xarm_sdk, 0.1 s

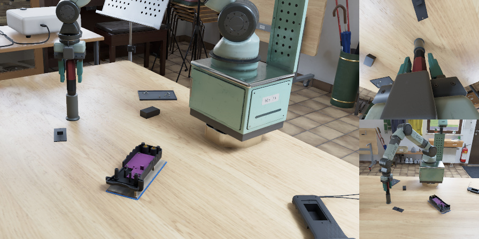R 385 -396 908, 0 0 -100, 83 -55 0, 46. Camera 1019 914 1405, -59 -70 -40, -78 63 6
arm.set_servo_cartesian([384.6, -395.6, 908.5, -179.9, 0.1, 56.3])
arm.set_gripper_position(412)

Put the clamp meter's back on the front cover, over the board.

arm.set_servo_cartesian([384.2, -395.9, 936.0, -180.0, 0.1, 56.3])
